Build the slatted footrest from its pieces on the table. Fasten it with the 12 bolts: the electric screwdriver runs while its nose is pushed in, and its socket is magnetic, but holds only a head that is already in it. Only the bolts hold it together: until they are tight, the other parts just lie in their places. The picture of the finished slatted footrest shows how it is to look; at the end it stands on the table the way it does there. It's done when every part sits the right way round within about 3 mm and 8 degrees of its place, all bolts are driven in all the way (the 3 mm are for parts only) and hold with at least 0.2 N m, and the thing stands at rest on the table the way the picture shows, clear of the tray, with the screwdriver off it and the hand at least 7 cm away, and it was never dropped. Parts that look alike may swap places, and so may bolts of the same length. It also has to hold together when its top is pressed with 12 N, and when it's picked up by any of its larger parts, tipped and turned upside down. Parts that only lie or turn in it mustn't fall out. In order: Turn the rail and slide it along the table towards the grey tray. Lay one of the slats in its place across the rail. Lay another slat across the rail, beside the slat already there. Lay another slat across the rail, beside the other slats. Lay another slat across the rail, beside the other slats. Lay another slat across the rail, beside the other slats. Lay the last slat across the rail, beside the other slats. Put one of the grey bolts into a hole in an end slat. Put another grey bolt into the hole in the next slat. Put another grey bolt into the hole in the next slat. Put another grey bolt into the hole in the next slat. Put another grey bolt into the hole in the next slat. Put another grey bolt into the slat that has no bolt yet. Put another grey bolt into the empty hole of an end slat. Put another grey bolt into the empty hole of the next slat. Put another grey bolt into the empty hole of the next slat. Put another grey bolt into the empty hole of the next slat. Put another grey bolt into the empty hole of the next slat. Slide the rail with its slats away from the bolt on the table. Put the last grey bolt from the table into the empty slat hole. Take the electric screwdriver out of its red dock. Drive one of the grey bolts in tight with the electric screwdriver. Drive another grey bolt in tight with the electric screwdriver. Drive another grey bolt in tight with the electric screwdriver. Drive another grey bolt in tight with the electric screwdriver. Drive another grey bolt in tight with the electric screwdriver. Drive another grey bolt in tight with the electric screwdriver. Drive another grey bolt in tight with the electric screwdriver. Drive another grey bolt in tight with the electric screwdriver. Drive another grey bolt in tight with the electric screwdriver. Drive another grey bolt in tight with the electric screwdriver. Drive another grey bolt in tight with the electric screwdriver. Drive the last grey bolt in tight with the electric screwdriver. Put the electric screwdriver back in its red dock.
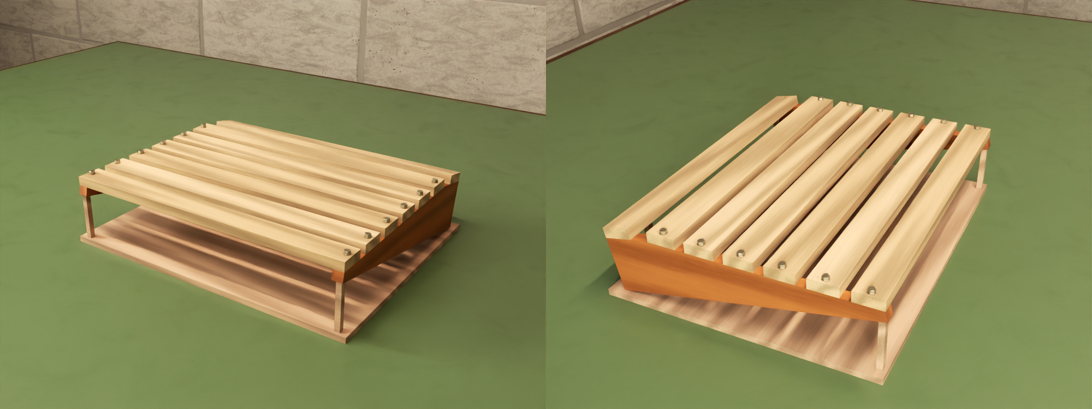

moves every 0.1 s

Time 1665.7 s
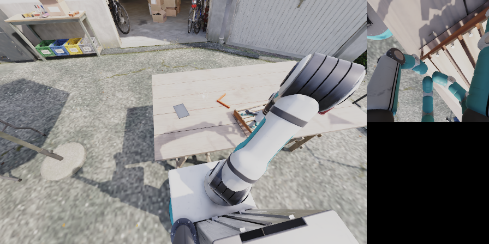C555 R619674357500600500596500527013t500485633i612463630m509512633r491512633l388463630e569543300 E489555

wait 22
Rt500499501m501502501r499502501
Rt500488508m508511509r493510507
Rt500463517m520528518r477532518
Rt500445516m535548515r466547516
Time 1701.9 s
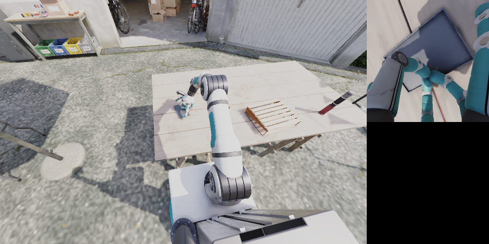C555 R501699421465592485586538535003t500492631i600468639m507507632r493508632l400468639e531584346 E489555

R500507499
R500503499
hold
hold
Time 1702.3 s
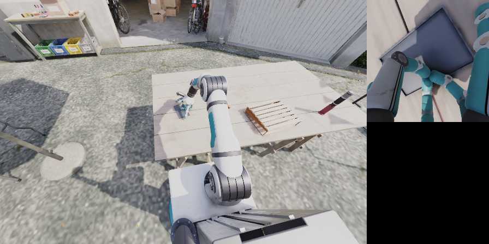C555 R501702421465592485586538535003t500492631i600468639m507507632r493507632l400468639e531585347 E489555

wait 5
Rr504499498
hold
hold
hold
hold
R501500499m496500498l501500500
R502502499i499501501
R502504499i498501502l502501501
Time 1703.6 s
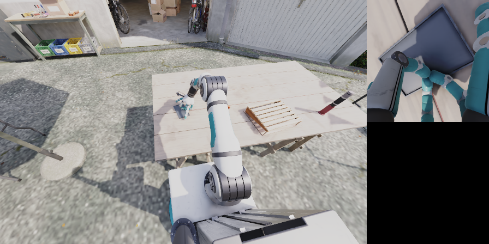C555 R501702422465593485586538535002t500492631i599468640m507507632r493507632l401468640e531585347 E489555

R501504499i496501502l503501502
R502504499500499500500i496501502l504501502
R503504500t500500501
R504503501499500501500r503501499
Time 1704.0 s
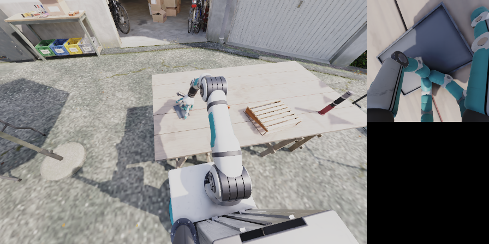C555 R502702422465593485586538535001t500492631i595469642m507505631r493506631l405469642e531586348 E489555

R505500501499500503500m497502500
R505498500499500504500i501500500l499500500
R505496501498500505500t500501499
R506496501498500505500l498500499
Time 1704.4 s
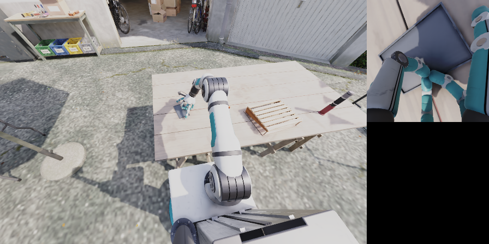C555 R503701422460590483584543534003t500492631i596469642m507507632r493507632l404469642e533587348 E489555

R507497502499500504500i501500500r504501499
R506499501500500501500m496501499
R504501501501500497500i500500499l499499500
R502502500503500493500i502499499
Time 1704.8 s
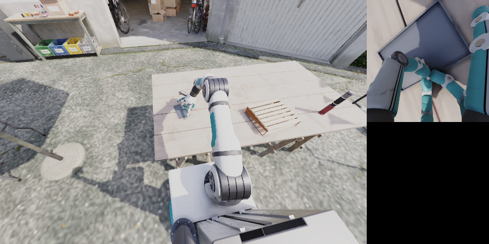C555 R504702423461591483584542534004t500492631i596469642m507507632r492507632l402468641e534588348 E489555

R502502500505500488500i501499499r505500498
R503502500506500486500
R503502500506500486500i502499499l499500499
R504502500506500487500i500500499
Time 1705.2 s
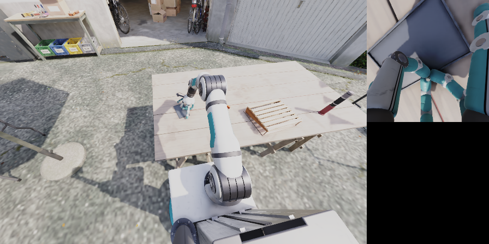C555 R505703423479597491590523537002t500492631i600467640m508504631r492505631l402468641e530584346 E489555

R504502500505500490500i500500499m497502500r503502500l499500499
R502501500503500494500i503499497r502500500l501500500
R499497499501500497500
R499493499
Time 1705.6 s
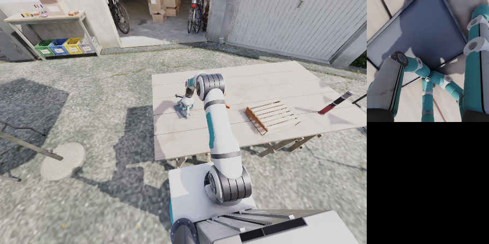C555 R506703423487599494592514537001t500492631i598468641m505507631r495507631l403468641e527581345 E489555

R500488499m500499500r500499500
R500483499501500497500
R500481498504500490500l499500500
R499483499505500488500t500501499
